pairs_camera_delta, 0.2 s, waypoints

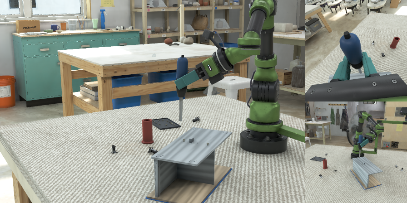R 87 -56 1276, -80 43 42, 37 -21 91, 33. Camera 540, -2 -97 -23

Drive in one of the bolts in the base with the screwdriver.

position x=+4 y=+21 z=-14 rotation rx=+0.3 ry=-1.2 rz=-1.7 grip=-33
